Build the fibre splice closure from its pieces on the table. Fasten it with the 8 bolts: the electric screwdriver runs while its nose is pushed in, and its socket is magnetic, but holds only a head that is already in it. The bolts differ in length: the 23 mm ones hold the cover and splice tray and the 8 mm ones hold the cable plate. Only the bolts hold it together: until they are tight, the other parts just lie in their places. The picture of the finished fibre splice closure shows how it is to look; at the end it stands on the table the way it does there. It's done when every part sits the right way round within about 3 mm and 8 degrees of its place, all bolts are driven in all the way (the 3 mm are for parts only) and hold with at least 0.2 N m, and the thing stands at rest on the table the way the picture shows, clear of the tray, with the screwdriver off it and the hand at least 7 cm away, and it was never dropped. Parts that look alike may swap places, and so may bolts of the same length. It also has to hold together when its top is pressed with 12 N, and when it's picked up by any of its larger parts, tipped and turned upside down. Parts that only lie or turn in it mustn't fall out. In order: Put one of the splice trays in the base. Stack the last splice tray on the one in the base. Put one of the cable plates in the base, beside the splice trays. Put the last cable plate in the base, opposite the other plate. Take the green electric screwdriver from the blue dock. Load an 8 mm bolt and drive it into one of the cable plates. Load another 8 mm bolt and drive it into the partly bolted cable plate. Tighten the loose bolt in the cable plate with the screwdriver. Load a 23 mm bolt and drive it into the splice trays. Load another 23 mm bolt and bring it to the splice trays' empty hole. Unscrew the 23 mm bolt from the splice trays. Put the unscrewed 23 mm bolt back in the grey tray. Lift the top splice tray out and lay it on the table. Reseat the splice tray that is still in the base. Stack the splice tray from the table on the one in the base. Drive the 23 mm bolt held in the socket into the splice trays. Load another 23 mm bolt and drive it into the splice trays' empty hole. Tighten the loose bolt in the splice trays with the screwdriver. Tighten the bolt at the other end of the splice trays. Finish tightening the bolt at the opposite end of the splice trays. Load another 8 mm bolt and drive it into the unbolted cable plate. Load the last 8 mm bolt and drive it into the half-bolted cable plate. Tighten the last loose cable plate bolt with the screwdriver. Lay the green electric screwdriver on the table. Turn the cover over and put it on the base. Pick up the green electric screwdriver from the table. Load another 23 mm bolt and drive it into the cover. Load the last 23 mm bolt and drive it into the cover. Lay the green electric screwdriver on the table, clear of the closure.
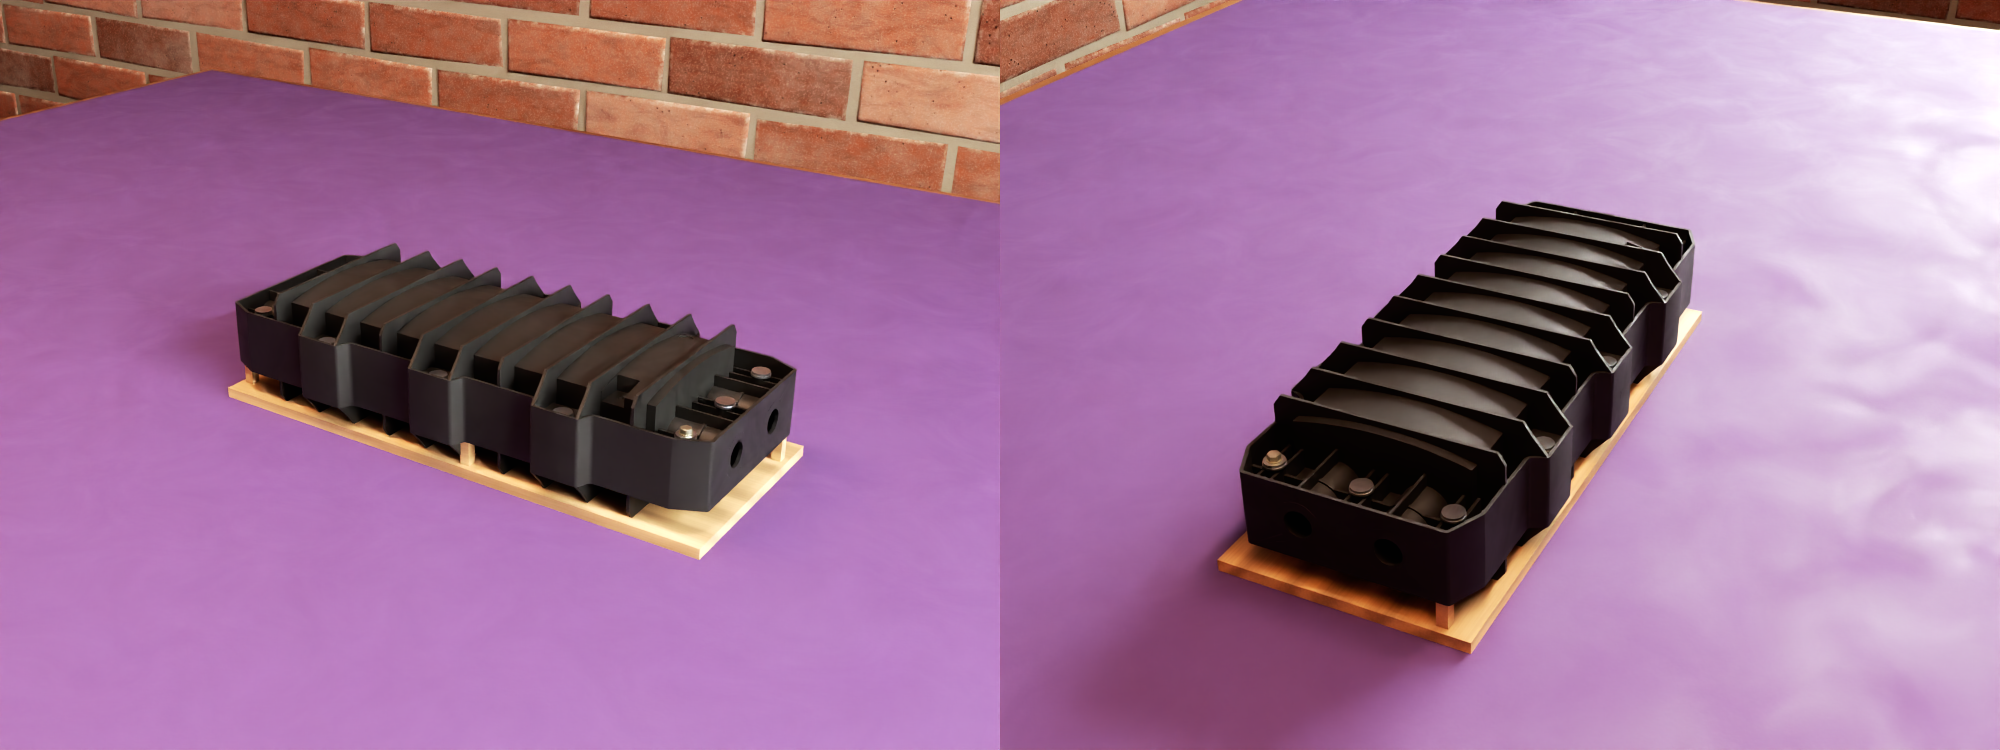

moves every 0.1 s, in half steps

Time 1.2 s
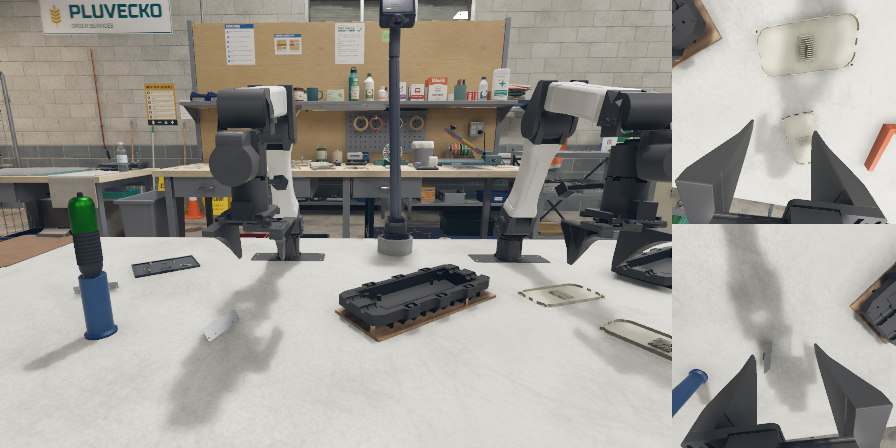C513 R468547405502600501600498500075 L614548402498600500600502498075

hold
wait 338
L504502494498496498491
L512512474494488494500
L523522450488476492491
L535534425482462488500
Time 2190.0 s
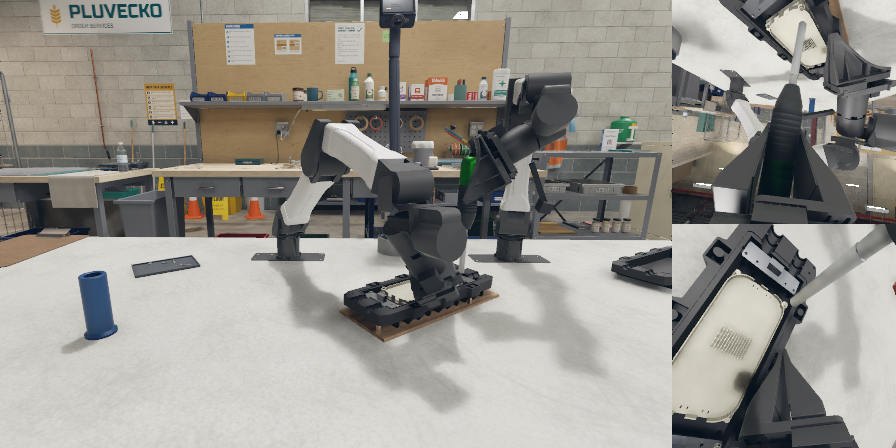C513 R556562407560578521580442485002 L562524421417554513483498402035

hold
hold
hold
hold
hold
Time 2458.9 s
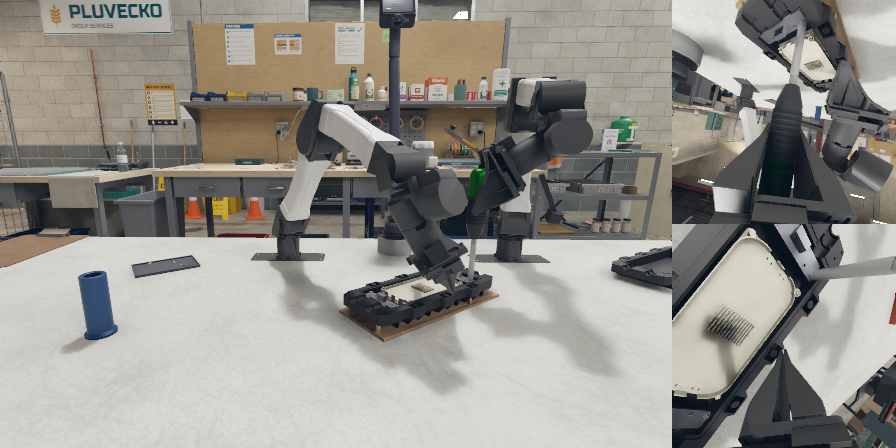C513 R556561404555583493583446514002 L568529423419555521478505403035

hold
hold
hold
hold
hold
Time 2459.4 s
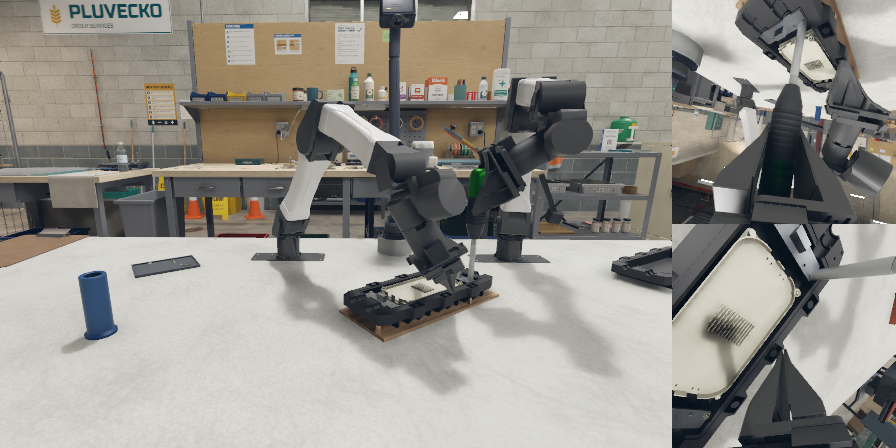C513 R556561404555583493583446514002 L568529423419555521478505403035

hold
hold
hold
hold
hold
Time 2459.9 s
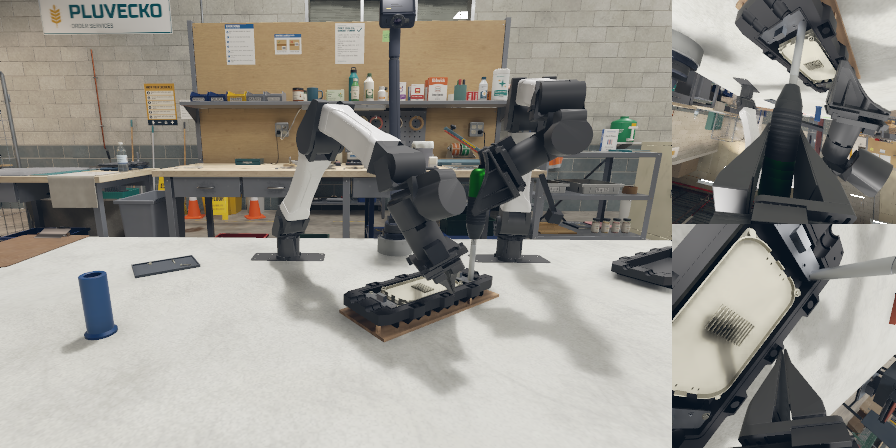C513 R556561404555583493583446514002 L568529423419555521478505403035

hold
hold
hold
hold
hold
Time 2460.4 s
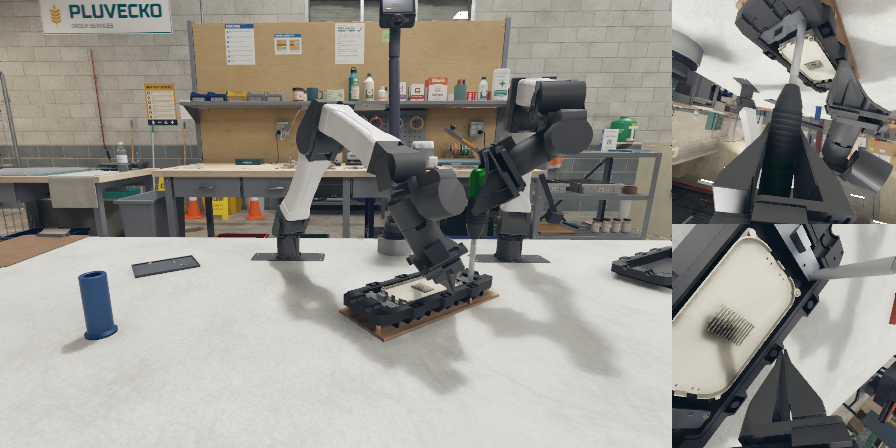C513 R556561404555583493583446514002 L568529423419555521478505403035

hold
hold
hold
hold
hold
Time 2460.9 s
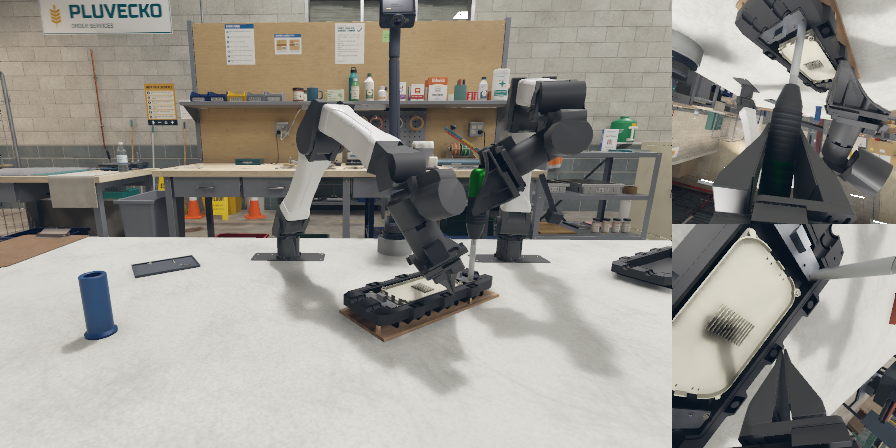C513 R556561404555583493583446514002 L568529423419555521478505403035

hold
hold
hold
hold
hold
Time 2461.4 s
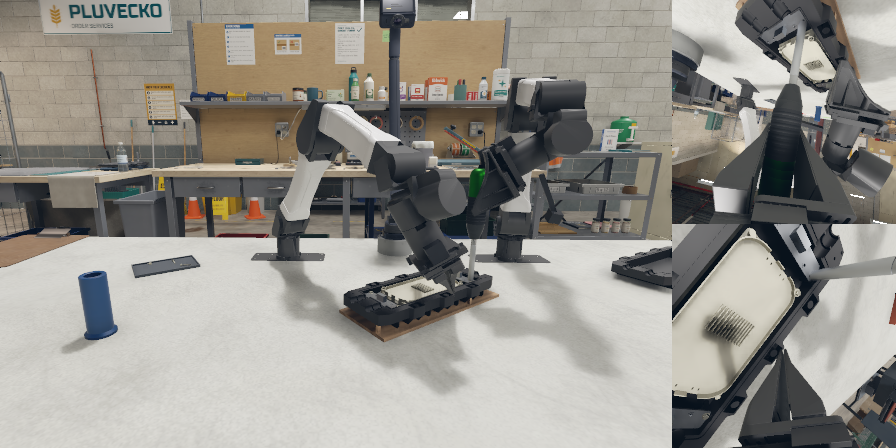C513 R556561404555583493583446514002 L568529423419555521478505403035

hold
hold
hold
hold
hold
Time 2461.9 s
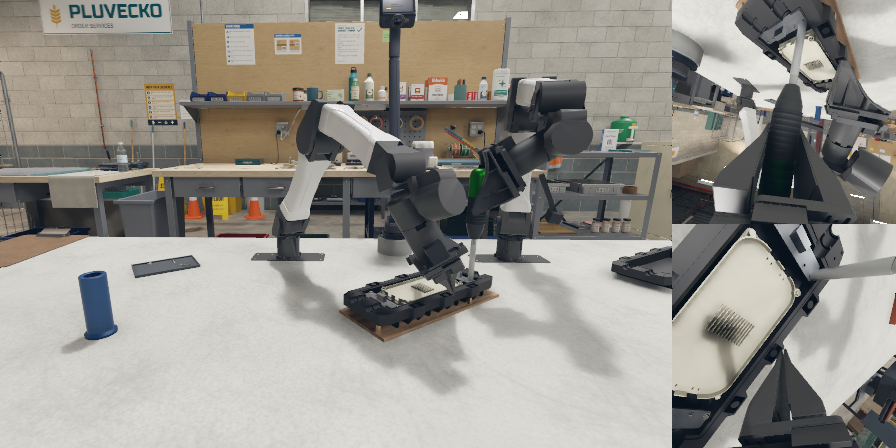C513 R556561404555583493583446514002 L568529423419555521478505403035

hold
hold
hold
hold
hold
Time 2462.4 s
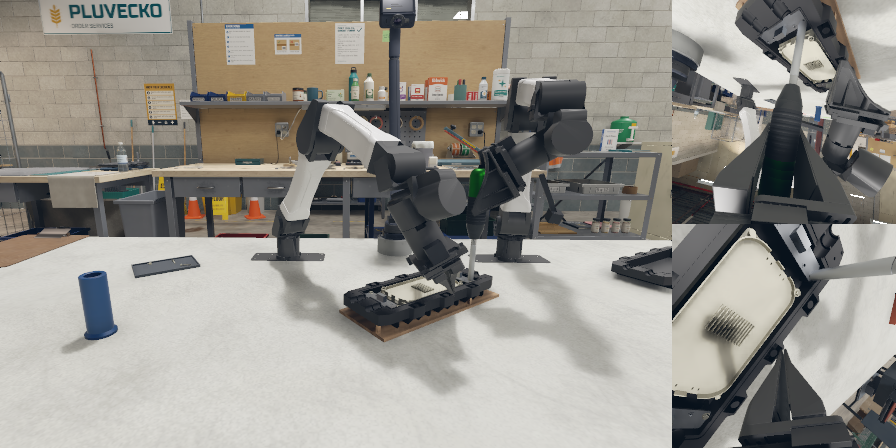C513 R556561404555583493583446514002 L568529423419555521478505403035

hold
hold
hold
hold
hold
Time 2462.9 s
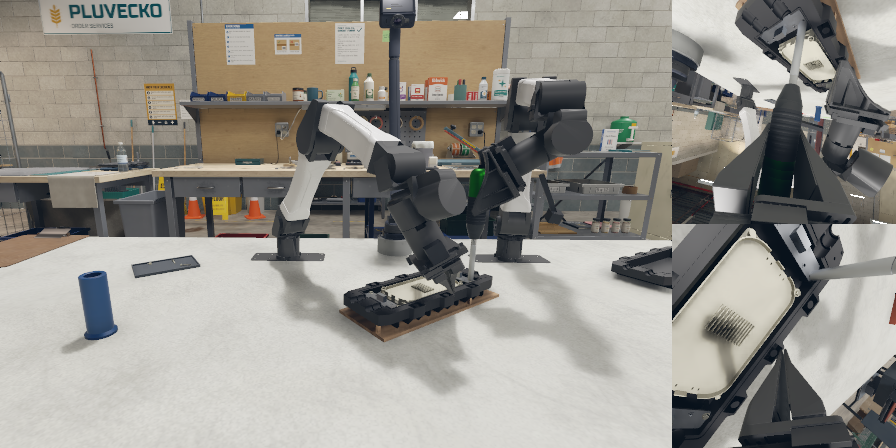C513 R556561404555583493583446514002 L568529423419555521478505403035

hold
hold
hold
hold
hold
